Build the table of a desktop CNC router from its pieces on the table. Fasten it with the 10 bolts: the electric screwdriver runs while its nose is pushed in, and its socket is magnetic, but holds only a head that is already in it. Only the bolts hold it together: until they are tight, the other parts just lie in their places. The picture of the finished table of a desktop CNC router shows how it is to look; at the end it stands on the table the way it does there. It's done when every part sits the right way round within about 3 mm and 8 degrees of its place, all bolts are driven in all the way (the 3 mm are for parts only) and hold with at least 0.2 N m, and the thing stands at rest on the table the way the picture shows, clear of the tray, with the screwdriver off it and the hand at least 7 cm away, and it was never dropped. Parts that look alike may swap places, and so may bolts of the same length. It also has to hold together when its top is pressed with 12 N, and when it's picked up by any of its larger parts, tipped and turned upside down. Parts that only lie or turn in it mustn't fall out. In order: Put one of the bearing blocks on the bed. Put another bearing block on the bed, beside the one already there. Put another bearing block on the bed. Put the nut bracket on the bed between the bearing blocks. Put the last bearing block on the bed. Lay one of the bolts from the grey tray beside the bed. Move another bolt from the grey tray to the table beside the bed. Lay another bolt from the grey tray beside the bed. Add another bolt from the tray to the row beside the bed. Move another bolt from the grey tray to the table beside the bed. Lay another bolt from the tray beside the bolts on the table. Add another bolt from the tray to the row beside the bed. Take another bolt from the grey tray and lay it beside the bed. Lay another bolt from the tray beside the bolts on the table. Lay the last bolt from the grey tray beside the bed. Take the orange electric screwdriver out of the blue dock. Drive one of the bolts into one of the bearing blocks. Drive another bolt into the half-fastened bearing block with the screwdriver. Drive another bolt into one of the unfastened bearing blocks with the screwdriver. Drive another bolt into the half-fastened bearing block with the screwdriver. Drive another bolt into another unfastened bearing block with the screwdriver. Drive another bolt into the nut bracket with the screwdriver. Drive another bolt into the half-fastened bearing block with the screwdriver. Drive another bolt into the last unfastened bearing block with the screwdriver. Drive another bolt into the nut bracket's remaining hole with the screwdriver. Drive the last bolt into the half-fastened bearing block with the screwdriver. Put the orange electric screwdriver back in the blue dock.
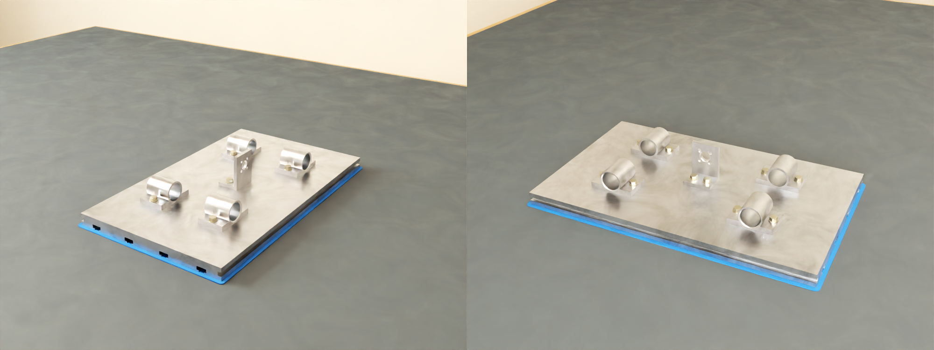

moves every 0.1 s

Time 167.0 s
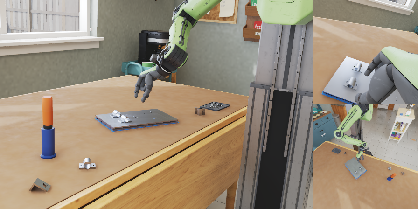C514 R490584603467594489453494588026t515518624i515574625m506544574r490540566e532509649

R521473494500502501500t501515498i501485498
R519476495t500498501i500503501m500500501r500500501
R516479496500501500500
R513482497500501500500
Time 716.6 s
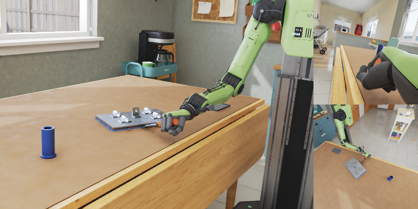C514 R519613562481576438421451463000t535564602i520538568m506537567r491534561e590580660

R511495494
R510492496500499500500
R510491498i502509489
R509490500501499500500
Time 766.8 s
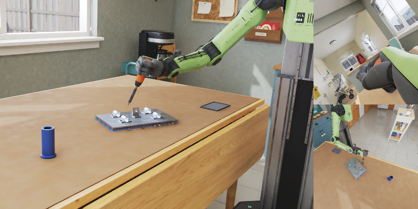C514 R494554577505514401406468491000t535564602i520538568m505537567r491534561e564548679

R475484530489495489500
R479491529491496488500
R485500525494498488500i501508489
R490508521497500488500r499508494
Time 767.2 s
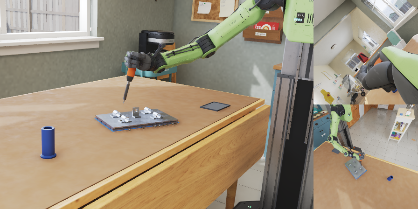C514 R485549589513499401402483488000t535564602i520538568m506537567r491534561e559541683

R494514517498501489500
R497517514499502490500
R500518510501502492500
R502518507501502493500
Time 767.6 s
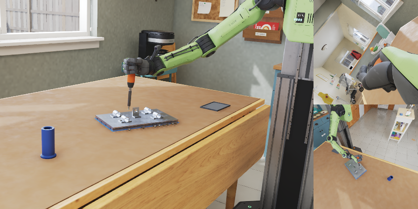C514 R483556596510496401401498490000t535564602i520538568m506537567r490534561e560541685

R502512504501501496500
Rr499508493
R501500500501500500500
Rm500509490
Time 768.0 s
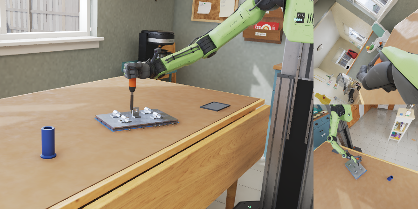C514 R483560597509496400400502491000t535564602i520538568m506537567r490534561e561542685

hold
hold
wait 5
R499500500
R496503498500502500500
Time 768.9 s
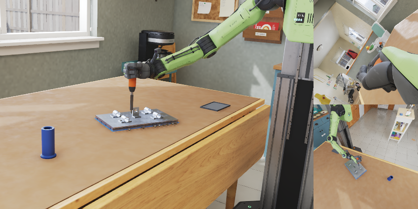C514 R483560597508496400400502492000t535564602i520538568m506537567r490534561e561542685

R494507496500504500500
R495508496501504501500m499509490
R497507497501503501500
R498506499
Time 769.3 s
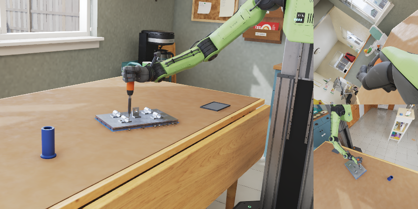C514 R480563595503496400400501497000t535564602i520538568m505537567r490534561e562545681

R500504500500501500500r500508493
R500503500
R500502500m501509490
R501502500
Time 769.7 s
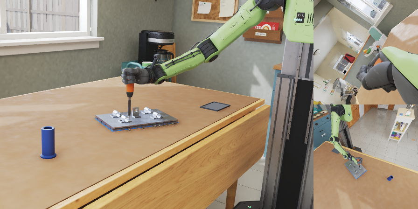C514 R480565595503495400400501497000t535564602i520538568m505537567r491534561e562546679

R501501500501500500500
Rr500508494
hold
hold
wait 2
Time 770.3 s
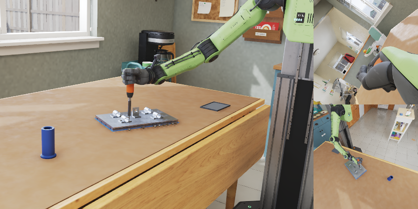C514 R480565595502496400400501498000t535564602i520538568m506537567r491534561e562546679

hold
hold
Rr499508493
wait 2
R500500500
R500502500501501499500
R500504500
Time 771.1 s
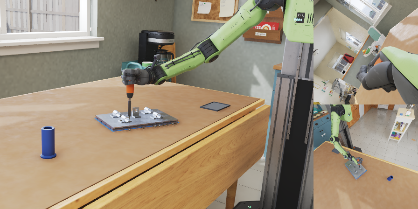C514 R480566595502496400400502498000t535564602i520538568m506537567r491534561e562546679

hold
R500502500
hold
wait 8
R498501500500501499500m499509489
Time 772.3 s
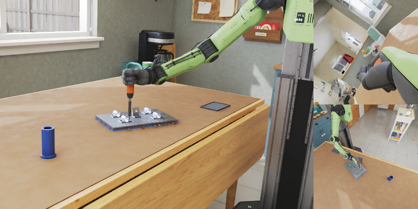C514 R480566595501497400400502499000t535564602i520538568m506537567r491534561e562546679

R498500499r499508494
R498500499
R499500499m500509490
R499500499i502509489
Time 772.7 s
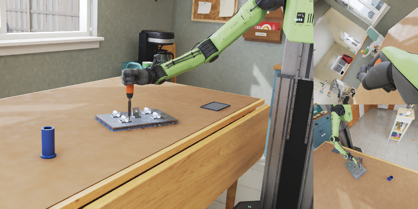C514 R479566595500497400400503500000t535564602i520538568m505537567r490534561e562546679

hold
R499500498
R500500498500500501500
R501500499
R501500501
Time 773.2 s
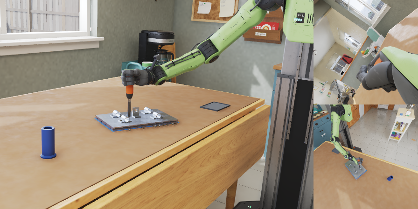C514 R479566594500497400400502500000t535564602i520538568m505537567r490534561e562546678

R501500501i501509489m501509490
R501500500500500500500
hold
hold
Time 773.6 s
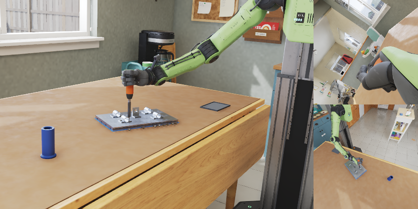C514 R479567595500496400400502500000t535564602i520538568m506537567r490534561e563546678

hold
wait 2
R501500500r500508493
R501502501m500509490
R501503501
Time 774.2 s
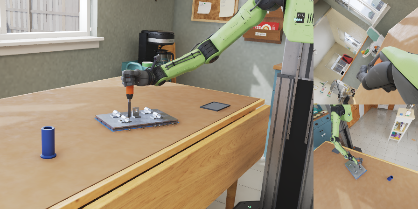C514 R479567595500496400400502500000t535564602i520538568m506537567r491534561e563547678

R501503500
R501503499
R500503498500501500500
R500504498
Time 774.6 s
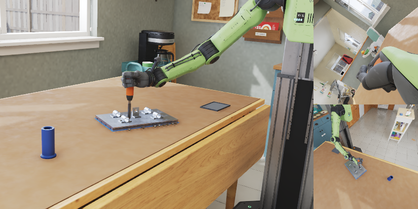C514 R479568595500496400400502500000t535564602i520538568m506537567r491534561e563547677

R500505498
R499505499500501499500
R499505499m500509491r499508494
R499505499
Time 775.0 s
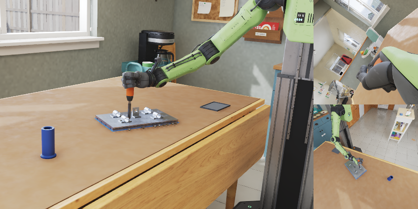C514 R480569594499498400400501501000t535564602i520538568m506537567r491534561e563548677

hold
hold
R498505500
hold
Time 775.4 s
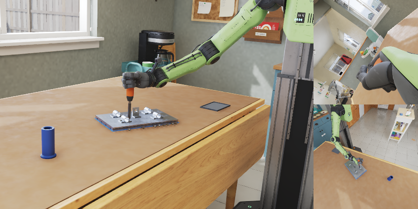C514 R480569594499498400400501501000t535564602i520538568m506537567r490534561e563548677

hold
hold
R498505500
hold
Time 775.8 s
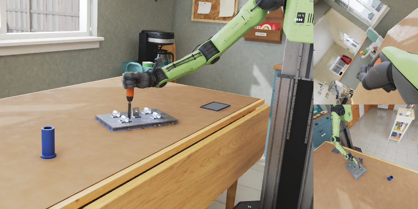C514 R480569594498498400400501501000t535564602i520538568m506537567r490534561e563548676

hold
R498505499
Ri501509490
hold
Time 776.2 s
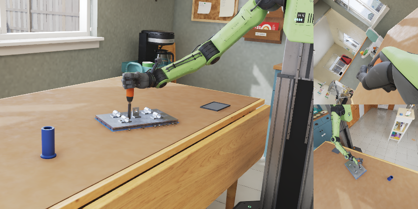C514 R479569594498498400400501502000t535564602i520538568m506537567r490534561e563548676

R499505499
R499506499
R498506500m500509490
R498506500498501499500
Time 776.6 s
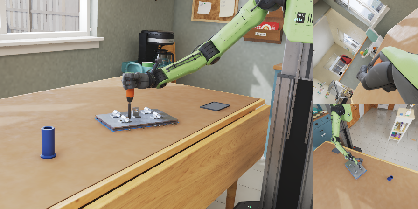C514 R480570594498498400400501502000t535564602i520538568m506537567r490534561e563548676

hold
hold
hold
hold
